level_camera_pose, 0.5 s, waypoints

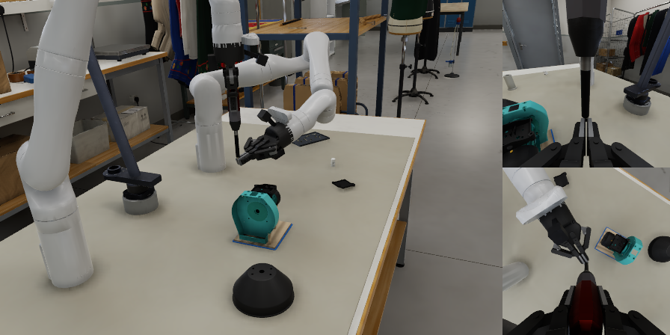R -64 279 1096, 0 100 0, 8 0 -100, 30. L -43 445 1109, -79 28 -55, -57 0 82, 2. Camera 605, -2 39 92, 100 6 0
R484570524500600500508500400030 L489611527421528445443500582002

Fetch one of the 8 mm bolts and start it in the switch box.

R484567524500600500474500403000 L489611527421527445443500582000
